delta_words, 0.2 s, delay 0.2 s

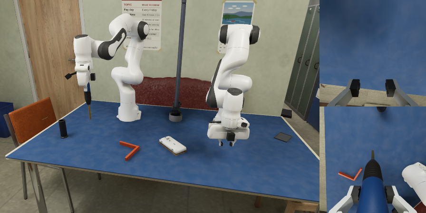R -411 347 1166, -1 100 1, -13 -1 99, 37. L 354 561 940, 0 100 -1, 100 0 0, 40. Camera 681, 1 36 93, 100 -2 0

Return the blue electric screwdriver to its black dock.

R left 100 down 1 away 9 cw 26 tipleft 1 close 10 L right 0 tipaway 0
